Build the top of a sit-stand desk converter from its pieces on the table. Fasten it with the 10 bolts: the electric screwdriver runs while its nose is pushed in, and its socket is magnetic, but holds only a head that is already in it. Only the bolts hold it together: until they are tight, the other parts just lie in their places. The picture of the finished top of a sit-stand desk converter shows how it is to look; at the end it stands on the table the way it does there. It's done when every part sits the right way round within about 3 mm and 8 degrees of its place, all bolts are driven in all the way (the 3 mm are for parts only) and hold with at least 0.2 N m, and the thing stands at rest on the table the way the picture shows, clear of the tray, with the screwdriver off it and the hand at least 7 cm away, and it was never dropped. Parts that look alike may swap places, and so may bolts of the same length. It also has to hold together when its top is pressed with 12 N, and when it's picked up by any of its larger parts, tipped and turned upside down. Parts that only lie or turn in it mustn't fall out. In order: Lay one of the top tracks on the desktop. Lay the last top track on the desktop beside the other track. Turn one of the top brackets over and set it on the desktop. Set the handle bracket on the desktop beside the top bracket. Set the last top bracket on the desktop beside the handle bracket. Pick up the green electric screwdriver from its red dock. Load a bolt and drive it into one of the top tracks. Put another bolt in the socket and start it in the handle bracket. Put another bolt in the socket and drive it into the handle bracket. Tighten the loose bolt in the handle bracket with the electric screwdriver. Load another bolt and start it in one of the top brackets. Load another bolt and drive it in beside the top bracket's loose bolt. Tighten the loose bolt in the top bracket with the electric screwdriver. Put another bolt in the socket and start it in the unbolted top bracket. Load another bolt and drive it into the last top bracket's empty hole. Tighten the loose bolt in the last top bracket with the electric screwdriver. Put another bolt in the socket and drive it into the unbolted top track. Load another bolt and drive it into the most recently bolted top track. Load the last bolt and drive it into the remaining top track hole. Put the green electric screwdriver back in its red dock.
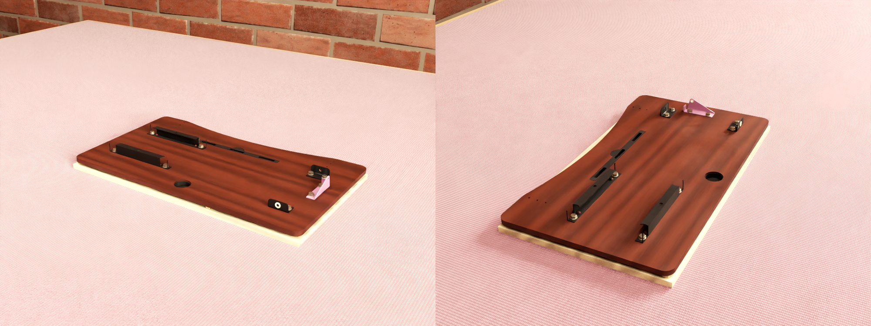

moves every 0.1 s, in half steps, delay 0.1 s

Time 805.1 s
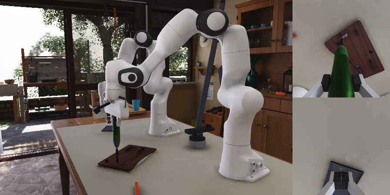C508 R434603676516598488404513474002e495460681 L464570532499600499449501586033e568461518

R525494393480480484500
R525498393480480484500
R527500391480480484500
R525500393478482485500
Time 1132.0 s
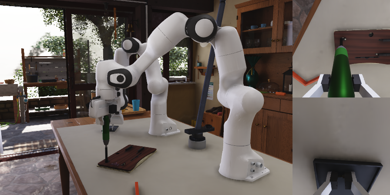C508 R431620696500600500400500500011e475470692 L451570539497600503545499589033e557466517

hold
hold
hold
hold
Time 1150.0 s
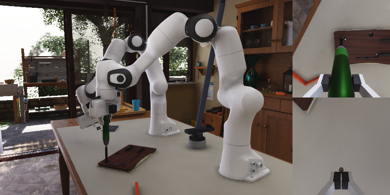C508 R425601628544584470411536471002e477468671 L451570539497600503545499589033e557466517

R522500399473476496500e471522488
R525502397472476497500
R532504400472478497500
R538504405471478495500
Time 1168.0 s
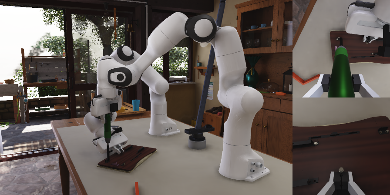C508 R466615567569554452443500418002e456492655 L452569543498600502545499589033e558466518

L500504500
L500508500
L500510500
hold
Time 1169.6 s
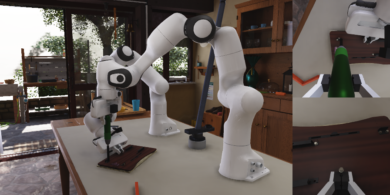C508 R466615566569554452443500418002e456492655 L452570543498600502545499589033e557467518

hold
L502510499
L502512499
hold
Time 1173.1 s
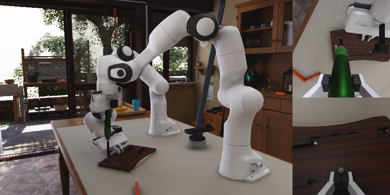C508 R466615566569554452443500418002e456492655 L452561543498600502545499589033e562464518

R501490502 L505398511
R497474502 L512406526
R486456507499500498500 L524420551
R482448512496498493500 L534442573
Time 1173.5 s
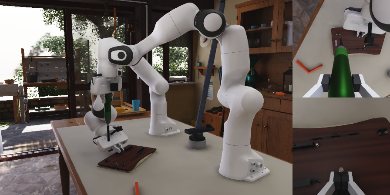C508 R465611567569555452443500418002e458488657 L454541547498600502545499589033e570461520

R489444509489498483500 L540466586
R499442503483500475500 L538482580
R502442499481500472500 L531490566
R500448500482500473500 L520494542
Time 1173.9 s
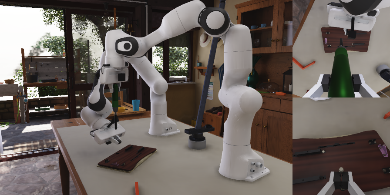C508 R463601568574544449443500418002e459486661 L461534562498600502545499589033e574460523

R498460501484500479500 L510498519
R500474500488500486500
R500488500
hold
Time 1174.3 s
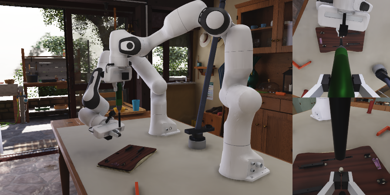C508 R463592568579528445443499418002e457487666 L464534568498600502545499589033e575459524

hold
L500498500498500501500
hold
hold
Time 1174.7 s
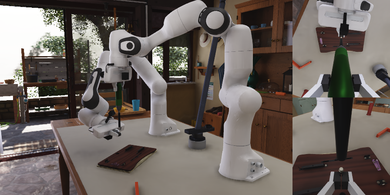C508 R463591568579526445443500418002e456487666 L464534568498600502545500589033e575459524

hold
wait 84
R500496500 L500498500500494500500
R500488500 L498498501500480500500
R499482498 L500498500500470500500
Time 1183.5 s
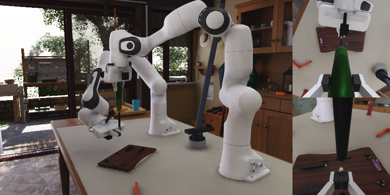C508 R463591568579526445443500418002e457486666 L464534568498600502542500591033e575459524

R501480497 L500498500500466500500
R502482499 L500498500500466500500
L500498500500466500500
L500498500500470500500
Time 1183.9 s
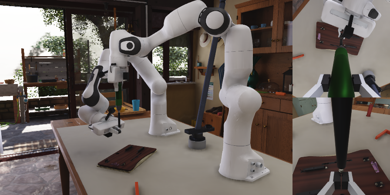C508 R463587568579527445443500418002e459484667 L464534568497600501517500599033e575459524

hold
R500498500
L500498500500500500500
hold
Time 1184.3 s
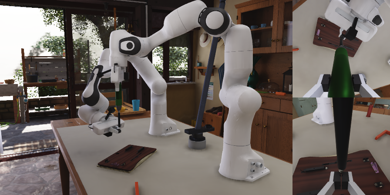C508 R463587568579527445443500418002e459484667 L464534568497600500507500600033e575460524

hold
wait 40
L500500500
L501502502
L503504501
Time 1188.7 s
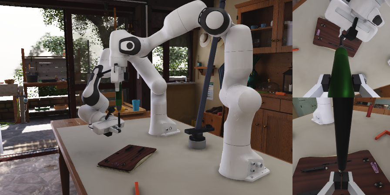C508 R463587568579527445443500418002e459484667 L464534568497600500507500600033e575460524

hold
hold
hold
hold
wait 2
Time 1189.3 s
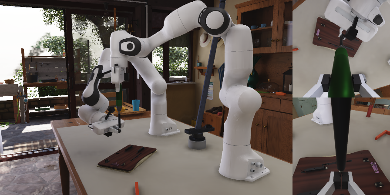C508 R463587568579527445443500418002e459484667 L464535568497600500507500600033e575459524

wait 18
L500500500
L500502500
L500506500
L500506500
L500506500
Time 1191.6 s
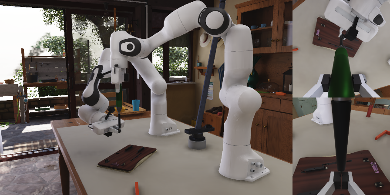C508 R463587568579527445443500418002e459484667 L464536568497600500507500600033e574460524

hold
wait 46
R500500500500500500516
R500502500
hold
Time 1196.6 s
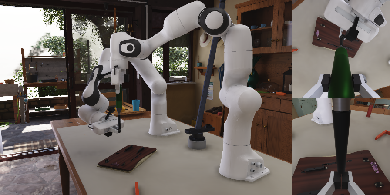C508 R463587568579527445443500418002e459484667 L464537568497600501507500600033e574460524

hold
hold
hold
hold
hold
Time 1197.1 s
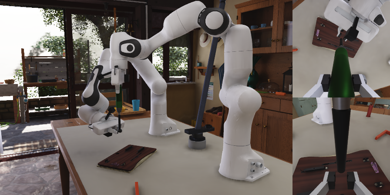C508 R463587568579527445443500418018e459484667 L464537568497600500507500600033e574460524

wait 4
R497498502
R480492513
R459488529
R449488550504500502500
R450492569507500507500e515478531 L501502502
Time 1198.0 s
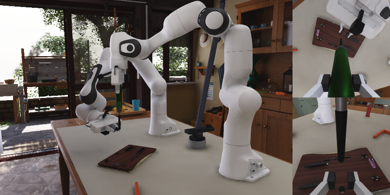C508 R456585574579528445443500418018e460482669 L464537568497600500507500600033e574460524

R461502583512500514500 L506518508
R475512593517500518500 L511538517
R486518595519500521500 L517562525
R486520598519502521500 L521574532
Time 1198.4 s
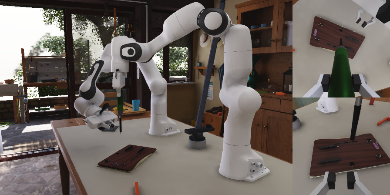C508 R450586591575540448443501418018e465477674 L466542570497600501506500600033e574460524

R488522599519500521500 L523580531500500500500
R488522601520500523497 L518572527
R490522600520500523500 L512560514
R490520600520500523500 L506542506
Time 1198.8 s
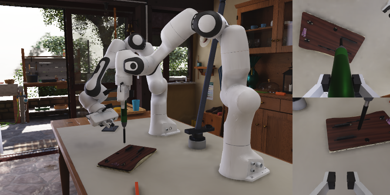C508 R447591615565561455441503419015e478467676 L470560577497600500506500600033e568462526

R488520601520502523500 L501522502
R487520600520502523500
R488520599520500523500 L500498500
R488520599521500525500
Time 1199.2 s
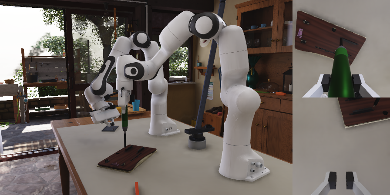C508 R445596636553576463439504421015e487463677 L470564577497600501506500600033e567462526

R488520601521502525500
R488520601518502524500
R487520600518502524500
R487518600520502523500
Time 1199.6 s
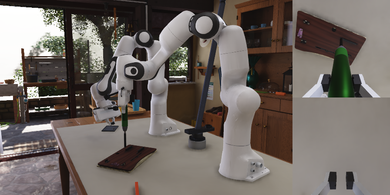C508 R442600658539588472437503422015e493460678 L470564577497600501506500600033e567462526

R487518600520502523500
R487520600521502525500
R487520600519502526500
R487518600518502524500
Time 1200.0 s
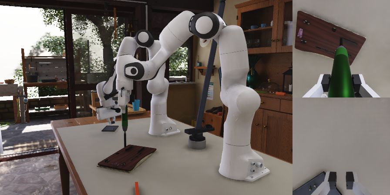C508 R439604679522596484435502424015e494460681 L470564577497600501506500600033e567462526

R488518599518504524500
R488522599518504524500
R488528591518502524500e470516546
R490538579516502521500
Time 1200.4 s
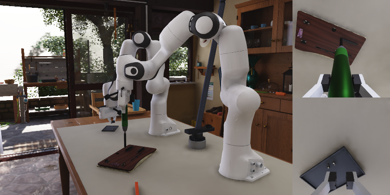C508 R436608700506600496434501425015e491462689 L470564577497600501506500600033e567462526

R493544548509502513500
R499544520
R499528503
L500498500
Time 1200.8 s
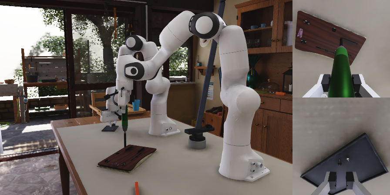C508 R436616706500600499433499426015e481467695 L470564577497600501506500600033e567462526

R497500499
hold
hold
hold
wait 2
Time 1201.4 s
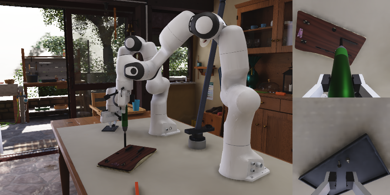C508 R435616706500600499433499426015e481467695 L470564577497600501506500600033e567462526

hold
hold
hold
hold
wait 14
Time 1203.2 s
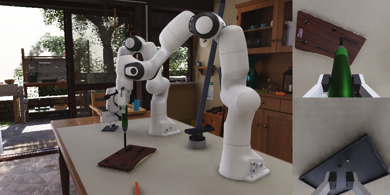C508 R435616706500600499433499426015e481467695 L470564577497600501506500600033e567462526

hold
hold
hold
hold
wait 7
